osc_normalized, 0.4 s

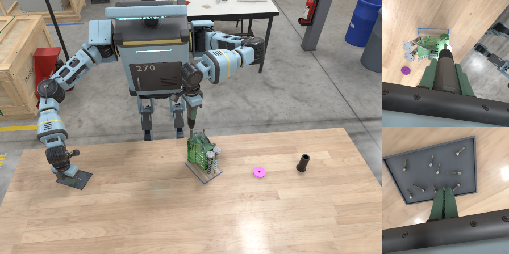R 531 -436 24, 0 0 -100, 37 93 0, 2. L 450 152 346, 0 0 -100, -94 -35 0, 31. Base. Camera 1338 77 1191, -69 6 -72, 9 100 0

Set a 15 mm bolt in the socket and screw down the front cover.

[-0.066, 0.287, 0.243, 0.158, 0.089, -0.231, 0.99, 0.003, 0.002, -0.005, 0.000, 0.000, 0.000, 1.00, 0.000, 0.000, 0.000]
